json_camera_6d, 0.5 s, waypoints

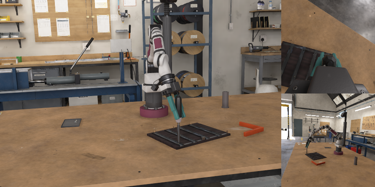R 160 91 1212, 30 94 -16, -76 14 -64, 27. Camera 447, -3 -98 -18
{"arm": {"position": [0.160, 0.091, 1.212], "rotation": [0.581, -0.313, -0.752, -0.755, 0.139, -0.641], "gripper": 0.027}}

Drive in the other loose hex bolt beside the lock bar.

{"arm": {"position": [0.160, 0.094, 1.212], "rotation": [0.585, -0.314, -0.748, -0.751, 0.140, -0.646], "gripper": 0.000}}
